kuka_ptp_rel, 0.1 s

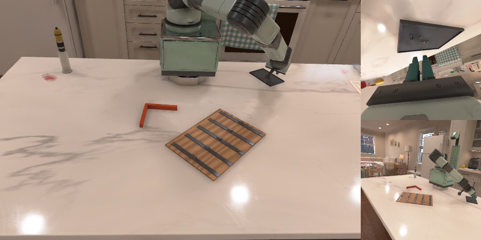R joints -25 83 52 109 -21 18 -80, 16 427 52, -70 31 -65, -50 -85 14, 12. Camera 1155 -93 649, -78 5 -62, 3 100 4

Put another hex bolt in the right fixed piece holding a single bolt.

PTP_REL {A1 -0.69, A2 0.27, A3 -0.09, A4 0.12, A5 -1.27, A6 -0.75, A7 -1.31}
